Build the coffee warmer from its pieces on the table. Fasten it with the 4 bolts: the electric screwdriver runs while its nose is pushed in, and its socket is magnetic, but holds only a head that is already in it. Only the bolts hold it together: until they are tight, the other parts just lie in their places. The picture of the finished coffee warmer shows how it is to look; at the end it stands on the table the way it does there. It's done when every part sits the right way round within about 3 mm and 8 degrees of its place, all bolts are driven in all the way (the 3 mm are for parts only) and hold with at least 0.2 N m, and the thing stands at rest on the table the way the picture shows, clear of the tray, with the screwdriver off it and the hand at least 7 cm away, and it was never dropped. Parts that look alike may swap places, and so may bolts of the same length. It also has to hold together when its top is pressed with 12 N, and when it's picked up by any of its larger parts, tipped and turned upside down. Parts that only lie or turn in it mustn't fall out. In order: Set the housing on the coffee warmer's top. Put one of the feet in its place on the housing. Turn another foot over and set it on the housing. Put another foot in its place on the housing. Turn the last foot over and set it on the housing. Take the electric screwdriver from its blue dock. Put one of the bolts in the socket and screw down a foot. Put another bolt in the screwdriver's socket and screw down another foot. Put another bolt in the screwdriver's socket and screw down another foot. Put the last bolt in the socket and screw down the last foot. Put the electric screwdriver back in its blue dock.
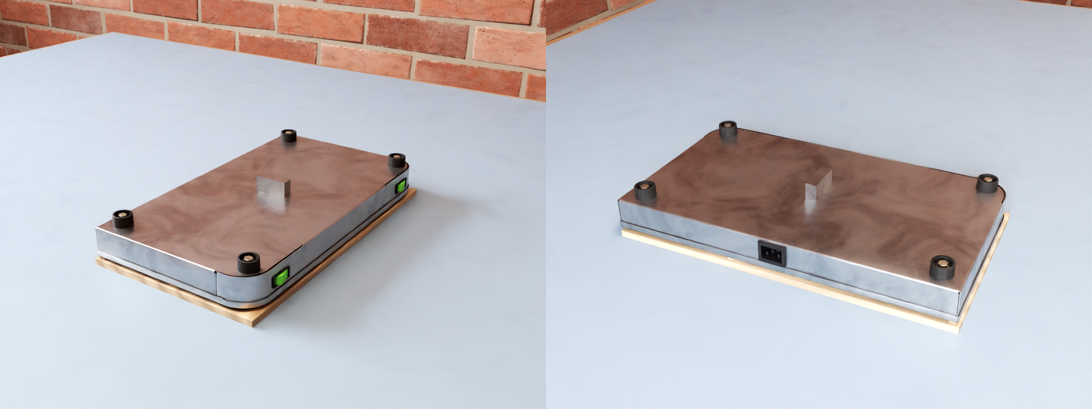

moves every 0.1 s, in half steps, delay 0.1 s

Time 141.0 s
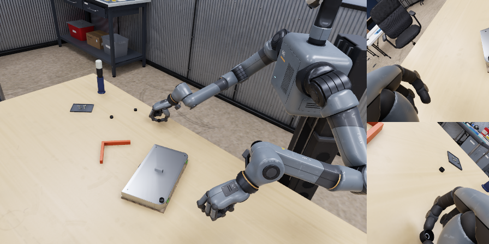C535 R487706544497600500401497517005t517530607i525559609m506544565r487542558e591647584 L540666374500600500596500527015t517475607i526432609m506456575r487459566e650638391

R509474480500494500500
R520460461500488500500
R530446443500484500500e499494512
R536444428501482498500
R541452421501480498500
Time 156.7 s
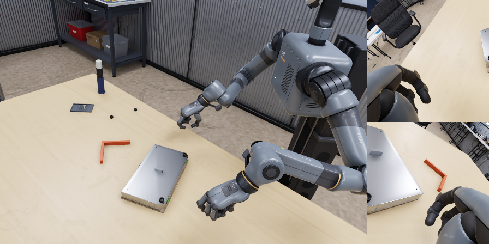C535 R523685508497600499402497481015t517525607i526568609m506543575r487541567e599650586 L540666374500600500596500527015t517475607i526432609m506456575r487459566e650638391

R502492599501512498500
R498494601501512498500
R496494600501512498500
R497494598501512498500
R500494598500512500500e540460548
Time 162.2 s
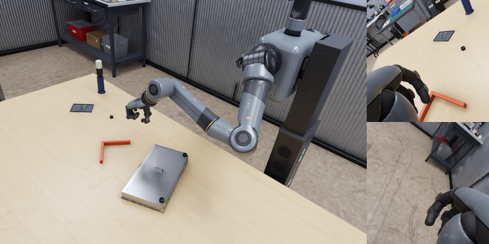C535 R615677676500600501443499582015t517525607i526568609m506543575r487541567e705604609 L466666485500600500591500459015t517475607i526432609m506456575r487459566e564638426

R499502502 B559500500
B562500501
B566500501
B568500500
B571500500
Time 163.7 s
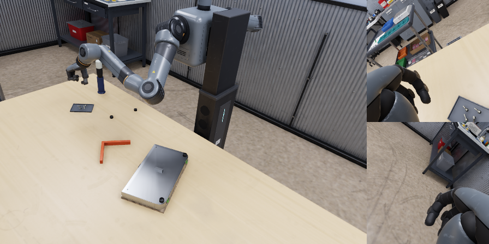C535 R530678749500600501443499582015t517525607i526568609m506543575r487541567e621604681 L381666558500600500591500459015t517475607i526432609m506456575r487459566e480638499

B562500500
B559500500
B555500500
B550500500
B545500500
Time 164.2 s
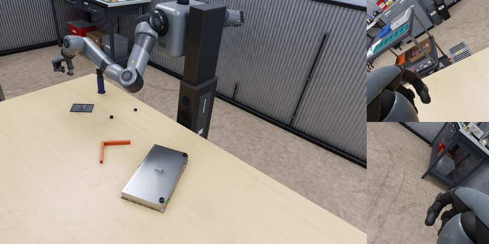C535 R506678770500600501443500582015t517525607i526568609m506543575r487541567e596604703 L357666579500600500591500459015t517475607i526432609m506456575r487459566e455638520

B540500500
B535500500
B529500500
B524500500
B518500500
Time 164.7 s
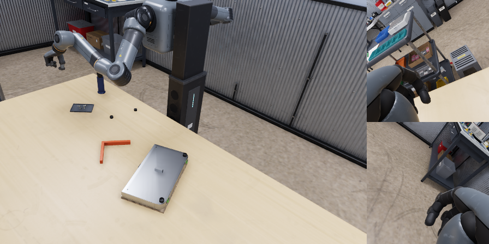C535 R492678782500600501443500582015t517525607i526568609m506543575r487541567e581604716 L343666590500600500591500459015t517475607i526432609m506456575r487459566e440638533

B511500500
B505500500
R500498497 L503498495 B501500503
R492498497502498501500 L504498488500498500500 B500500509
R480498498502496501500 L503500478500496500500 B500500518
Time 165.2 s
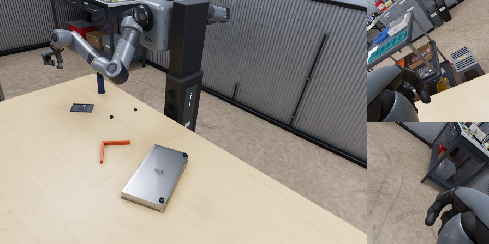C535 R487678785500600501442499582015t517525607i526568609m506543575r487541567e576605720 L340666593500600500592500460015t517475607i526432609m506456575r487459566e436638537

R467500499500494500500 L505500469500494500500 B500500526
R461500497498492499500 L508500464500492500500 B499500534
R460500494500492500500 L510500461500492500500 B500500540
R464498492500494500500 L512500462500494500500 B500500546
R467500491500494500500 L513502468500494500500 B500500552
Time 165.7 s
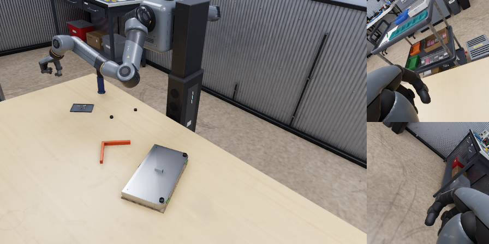C535 R460678781500600501429499570015t517525607i526568609m506543575r487541567e562607731 L347666566500600500597500477015t517475607i526432609m506456575r487459566e450637530

R468500490500494500500 L512502472501494498500 B500500558
R469500488500494500500e482522505 L512500472500494500500 B500500564
R471498489500494500500 L514500473500496500500 B500500569
R475500487 L516500474500496500500 B500500574
R479500488502496501500 L515500479500496500500 B500500577
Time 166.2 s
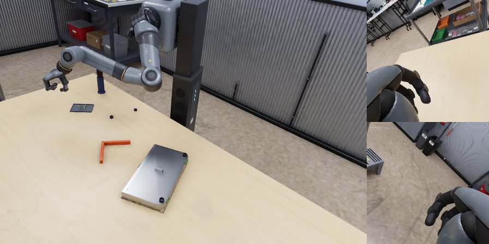C535 R417678764500600501412500547015t517525607i526568609m506543575r487541567e531611745 L369666526500600500600500504015t517475607i526432609m506456575r487459566e478636523

R482500487e488518499 L514500483500496500500 B500500580
R485498490500496500500 L514498488500496500500 B500500582
R488498489 L511500491500496500500 B500500585
R490498490500498500500e492512497 L510500492 B500500586
R494500491500498500500 L507500493500498500500 B500500586
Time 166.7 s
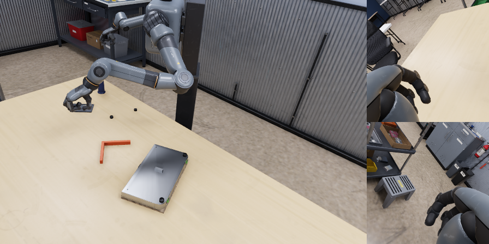C535 R375678730499600501401499516015t517525607i526568609m506543575r487541567e490614749 L408666490500600501593500537015t517475607i526432609m506456575r487459566e511636523

L505500496 B500500586
B500500585
R502500504 L499500502 B500500582
R504500508 L492498504500502500500 B500500580
R505500511500502500500 L488498504 B500500577
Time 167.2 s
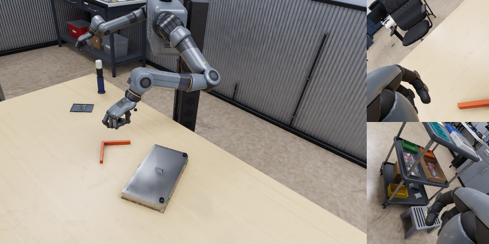C535 R348678687499600501401499484015t517525607i526568609m506543575r487541567e451615740 L454666469500600501576500565015t517475607i526432609m506456575r487459566e542636534

R505500513 L485500504500502500500 B500500573
R505500518499504502500 L483500503500504500500 B500500568
R507500522 L479500505 B500500563
R507500525500504500500 L475500504500504500500 B500500557
R505500528500506500500 L472500502500506500500 B500500551
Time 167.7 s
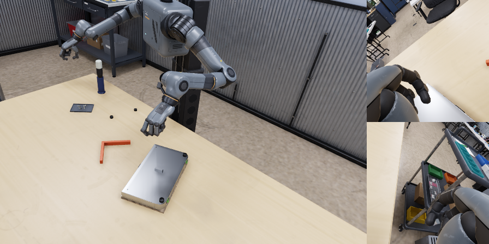C535 R337678654499600500407499463015t517525607i526568609m506543575r487541567e424614726 L487666463500600501561499579015t517475607i526432609m506456575r487459566e562636546

R504500529500506500500 L470500501500506500500 B500500544
R504500532500506500500e514480515 L468500500500506500500 B500500538
R505500535500506500500 L468498500498506499500 B500500531
R504500537500506500500 L466498500498506499500 B500500523
R504500537500506500500 L461498500500506500500 B500500515
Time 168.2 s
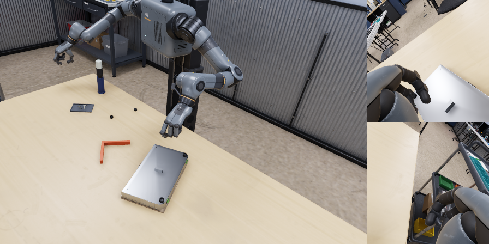C535 R335678637499600500411499454015t517525607i526568609m506543575r487541567e412610717 L504666463500600501552500585015t517475607i526432609m506456575r487459566e572637552

R504500539500508500500e518480515 L461500500502506501500 B500500507
R504500539500508500500 L462500498500506500500
R503500534500506500500 L467500499500506500500
R502502521 L478500499500504500500
R501500513501502498500e502490504 L487500501
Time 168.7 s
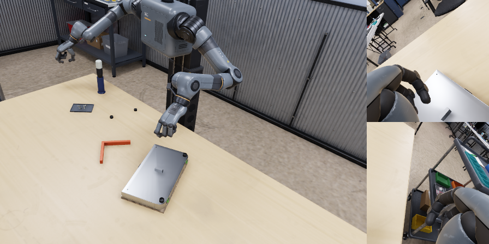C535 R336678642499600500410499457015t517525607i526568609m506543575r487541567e415606718 L499666463500600501555499584015t517475607i526432609m506456575r487459566e571638548

L494500501500502500500
hold
hold
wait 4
L496502502500502500500
L481506509500508500500
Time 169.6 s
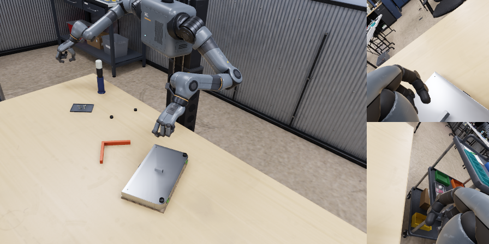C535 R336678644499600500409499458015t517525607i526568609m506543575r487541567e415605719 L497666463500600501556499583015t517475607i526432609m506456575r487459566e570638547

L463510518500514500500
L439516531500522500500
L422520541500528500500
L416522546499532502500
L416524551499534502500
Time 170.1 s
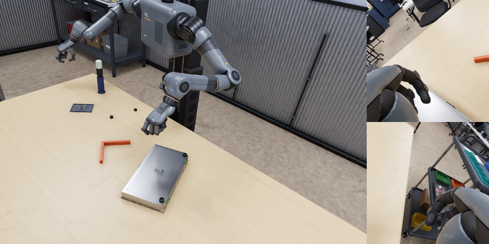C535 R336678644499600500409499458015t517525607i526568609m506543575r487541567e415605719 L485669469501600501568499573015t517475607i526432609m506456575r487459566e568639544

L418524555502534501500
L421522557502534501500
L423520561500532503500
L426522563499532502500
L428522567500534503500
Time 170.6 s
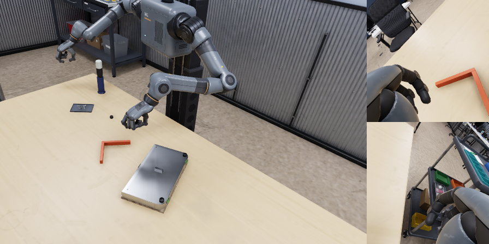C535 R336678644499600500409499458015t517525607i526568609m506543575r487541567e415605719 L463675484500600500587500548015t517475607i526432609m506456575r487459566e562641538

L432520572502534501500
L437520576502532501500
L440522578500532503500
L445522579500534503500
L450520582500534500500
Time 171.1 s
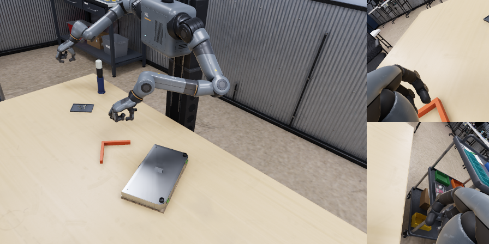C535 R336678644499600500409499458015t517525607i526568609m506543575r487541567e415605719 L447681501500600500597500523015t517475607i526432609m506456575r487459566e554644534

L455520585502532501500
L458522588502532501500
L461526590502534501500
L462532588502534501500
L463542581502534501500e459520503
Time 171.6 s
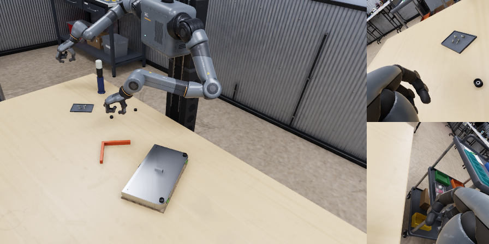C535 R336678644499600500409499458015t517525607i526568609m506543575r487541567e415605719 L433687527500600501599501489015t517475607i526432609m506456575r487459566e545647531

L461550573500534503500
L460554560500532503500
L464554548502528501500
L473542532502520501500
L485528518500512500500
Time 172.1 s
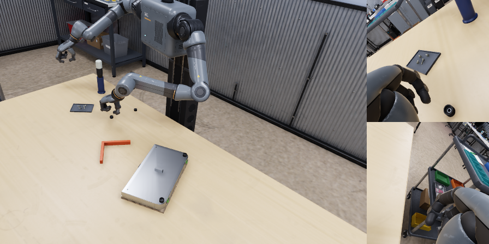C535 R336678644499600500409499458015t517525607i526568609m506543575r487541567e415605719 L423701545499600502591502460015t517475607i526432609m506456575r487459566e533652531

L493514510
hold
hold
hold
hold
hold
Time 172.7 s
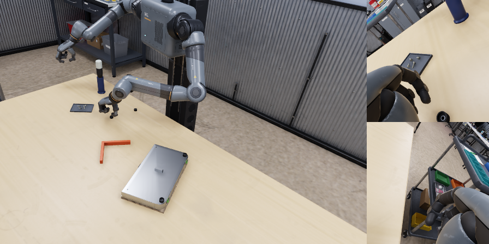C535 R336678644499600500409499458015t517525607i526568609m506543575r487541567e415605719 L420705548499600502589502455015t517475607i526432609m506456575r487459566e530652531

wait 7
L500502500
L502506501
L502508504
L502508504
L502510504
L502510504
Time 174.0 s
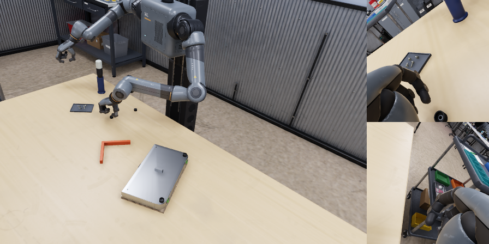C535 R336678644499600500409499458015t517525607i526568609m506543575r487541567e415605719 L421706548499600502589502455015t517475607i526432609m506456575r487459566e530653531

L502510504
L502508504
L502510504
L503510502
L502510501
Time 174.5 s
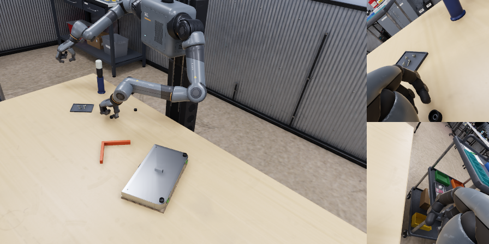C535 R336678644499600500409499458015t517525607i526568609m506543575r487541567e415605719 L421709549499600502589502455015t517475607i526432609m506456575r487459566e531653532

L500508500
L500506500
L500506500
L502508501
L500508500
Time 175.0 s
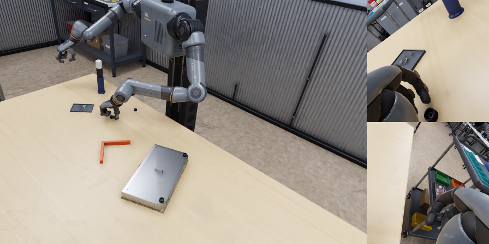C535 R336678644499600500409499458015t517525607i526568609m506543575r487541567e415605719 L421711549499600502589502455015t517475607i526432609m506456575r487459566e531653533

L500508500
L500506500
L500504500
L500500500t501500501
hold
hold
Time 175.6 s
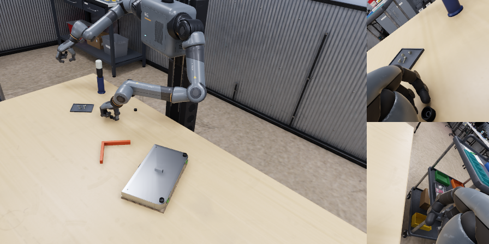C535 R336678644499600500409499458015t517525607i526568609m506543575r487541567e415605719 L421712549499600502589502455015t517476607i526432609m506456575r487459566e531654533

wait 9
Lt500495500i500505500
Lt500490500i499511500
Lt500498500i500501500
Lt500497499i500501499m500500497r500500497
Li500501498
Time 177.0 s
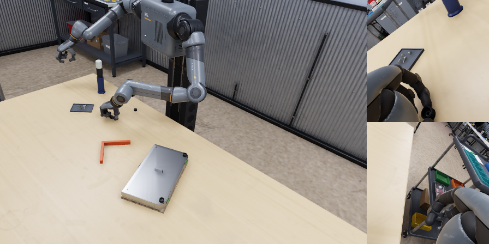C535 R336678644499600500409499458015t517525607i526568609m506543575r487541567e415605719 L421712549499600502589501455006t517470608i525438609m506456575r487459566e531654533

Lm500500497r500500497
Lt500498499m500500497r500500497
Li500502500m500500497r500500497
L501492498m500500497r500500497
L501480498t501498500m500500497r500500497
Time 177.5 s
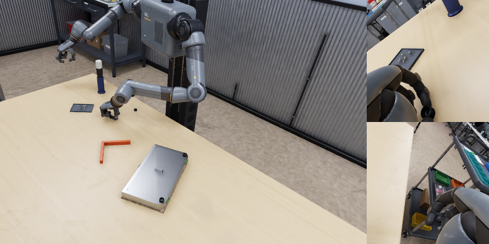C535 R336678644499600500409499458015t517525607i526568609m506543575r487541567e415605719 L421712549499600502589502455005t517469606i525438608m506456570r487459561e531654533

L500474500t501497500i500503499m500500497r500499498
L500476500m500500497
L500482500m500499498r500499499
hold
L500498500
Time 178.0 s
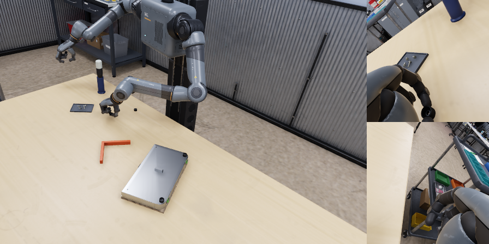C535 R336678644499600500409499458015t517525607i526568609m506543575r487541567e415605719 L422707549499600502589502455005t517468607i525438608m506456565r487458558e531653532

Lt500497499
hold
hold
hold
L502494494t501497499i500503499
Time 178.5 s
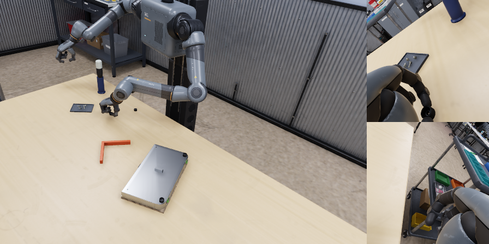C535 R336678644499600500409499458015t517525607i526568609m506543575r487541567e415605719 L422707549499600502589502455005t517468607i525438608m506455565r487458558e531653532

L505480482500494500500
L512464465500486500500
L520450443500478500500
L527444426500474500500
L530450416500472500500
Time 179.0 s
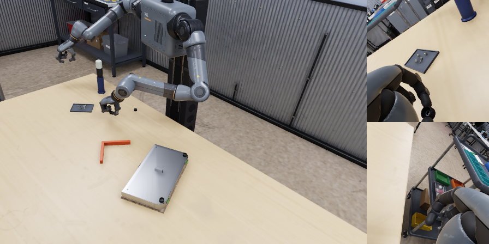C535 R336678644499600500409500458015t517525607i526568609m506543575r487541567e415605719 L423701544499600502592502461005t517468607i525439608m506455565r487458558e535651530

L530462411500472500500
L531474407500470500500
L533486404500470500500
L535494402500472500500e524488500
L535500402498474499500
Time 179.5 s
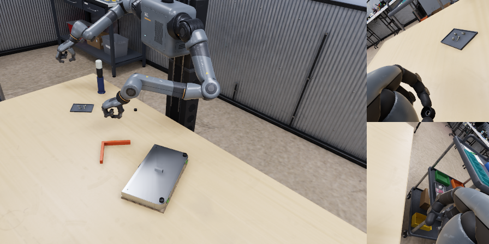C535 R336678644499600500409499458015t517525607i526568609m506543575r487541567e415605719 L432690518498600501599502490005t517468607i525439608m506455565r487458558e545645528

L535500402498474499500
L536502400500474500500
L536502400500472500500
L535500402500472500500
L535498402498474499500
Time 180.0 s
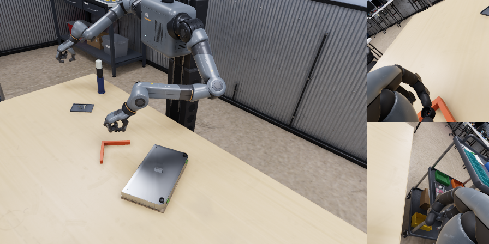C535 R336678644499600500409499458015t517525607i526568609m506543575r487541567e415605719 L441690494498600501599502512005t517468607i525439608m506455565r487458558e549642527

L535498402498474499500
L533500404498472499500
L533502404500472500500
L532500403500472500500
L532498403497472500500
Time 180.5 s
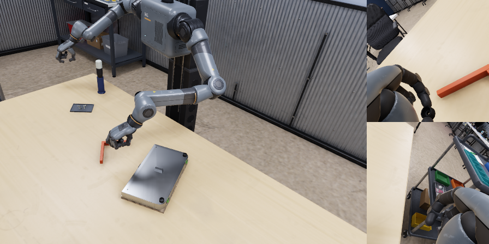C535 R336678644499600500409499458015t517525607i526568609m506543575r487541567e415605719 L450690467498600501593501537005t517468607i525439608m506455565r487458558e548640524

L533500404497474500500
L536500403498474499500
L536498403498472499500
L534502406498472499500
L531512414500474500500
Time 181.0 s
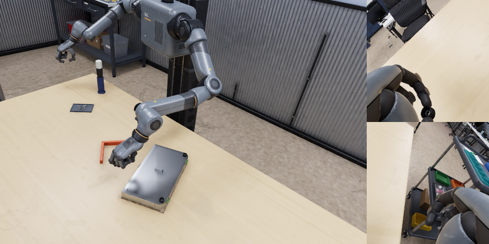C535 R336678644499600500409499458015t517525607i526568609m506543575r487541567e415605719 L460690438498600500579501561005t517468607i525439608m506455565r487458558e542638518

L526520428499478502500
L516524453497484500500
L508520474498490499500
L501510491
hold
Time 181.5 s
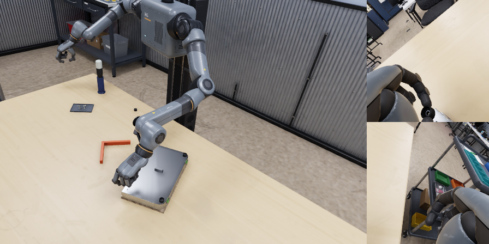C535 R336678643499600500409499458015t517525607i526568609m506543575r487541567e415605719 L466695422498600500567501574005t517468607i525439608m506455565r487458558e533637514

hold
L500500500498500499500
hold
hold
hold
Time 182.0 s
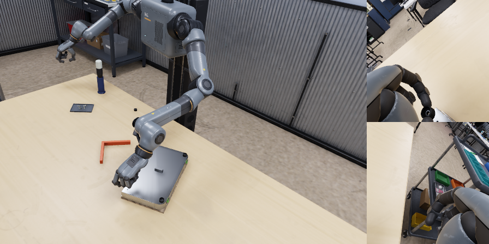C535 R336678644499600500409499458015t517525607i526568609m506543575r487541567e415605719 L466695422498600500567501574005t517468607i525439608m506455565r487458558e533637514

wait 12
L500504500
L503514500
L504522498
L502522497
L502518497
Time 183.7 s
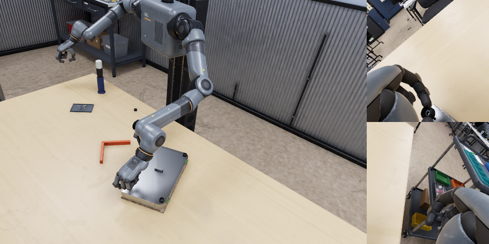C535 R336678644499600500409499458015t517525607i526568609m506543575r487541567e415605719 L467699421498600500567501574005t517468607i525439608m506455565r487458558e532638514

L501514498
L500510500
L500506500
Lt502496499
hold
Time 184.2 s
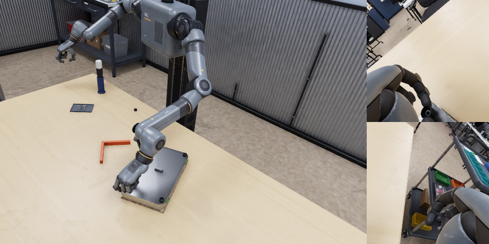C535 R336678644499600500409499458015t517525607i526568609m506543575r487541567e415605719 L467702421498600500567501574005t517468607i525439608m506455565r487458558e530638514

hold
Lt501497499
hold
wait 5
Lt500498499i500502499
Lt500499500i500501500
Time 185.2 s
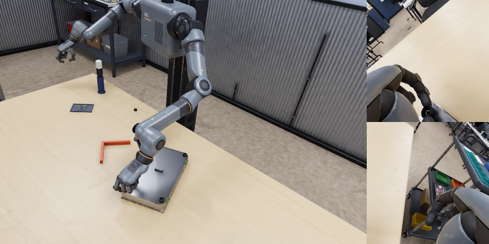C535 R336678644499600500409499458015t517525607i526568609m506543575r487541567e415605719 L467702421498600499567502574005t518468607i525438608m506455565r487458558e530638514

Lt500501500i500499500
Lt500502500i500498500
Lt500502500i500498500
Lt500502500i500498500
Lt500502500i500499500m500500502r500500501
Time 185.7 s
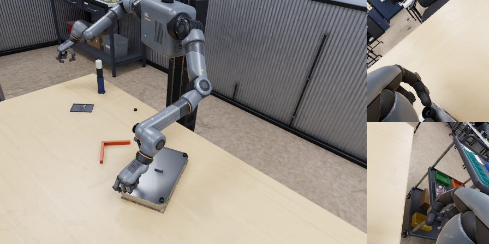C535 R336678644499600500409499458015t517525607i526568609m506543575r487541567e415605719 L467702421498600499567502574008t517470607i525436609m506455565r487458558e530638514

Lm500501505r500501505
L499496502t500503500i500498500m500500506r500502506
L499484502m500500506r500501505
L500474500t500503500i500497500m500500505r500500504
L502472501
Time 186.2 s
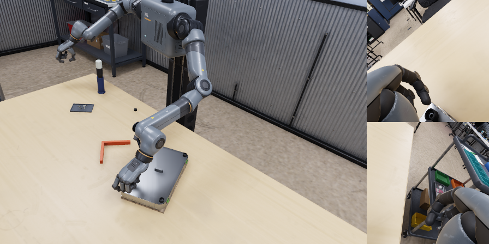C535 R336678643499600500409500458015t517525607i526568609m506543575r487541567e415605719 L467700421498600499567502574012t517473607i526434609m506456571r487460564e531638514

L502478501r500500502
L500488500t500501500
hold
hold
hold
hold
